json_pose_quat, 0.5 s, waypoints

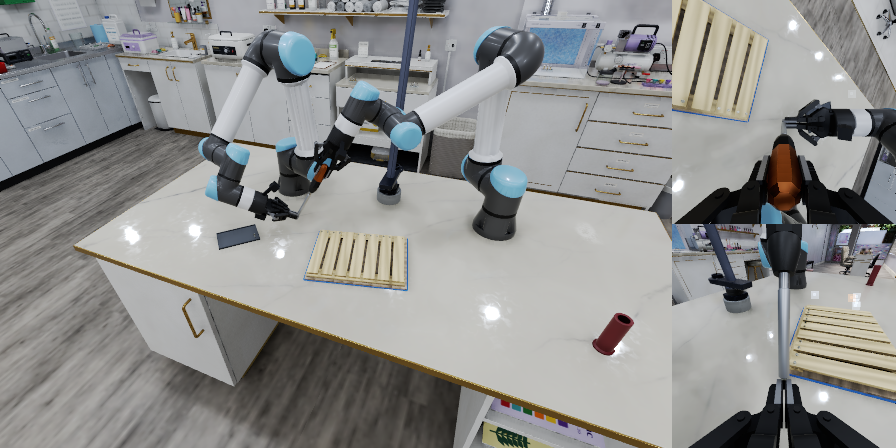R 363 -259 95, -43 76 -48, 87 49 0, 2. L 303 -154 262, 26 -43 -87, 43 -75 50, 29. Camera 1223 292 805, -73 -32 -60, -39 92 -3
{"right": {"position": [0.363, -0.259, 0.095], "rotation": [0.438, -0.433, -0.745, -0.257], "gripper": 0.002}, "left": {"position": [0.303, -0.154, 0.262], "rotation": [0.248, 0.933, 0.249, 0.074], "gripper": 0.029}}

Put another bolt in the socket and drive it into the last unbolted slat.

{"right": {"position": [0.362, -0.256, 0.102], "rotation": [0.379, -0.451, -0.777, -0.223], "gripper": 0.000}, "left": {"position": [0.303, -0.155, 0.262], "rotation": [0.251, 0.932, 0.249, 0.076], "gripper": 0.010}}
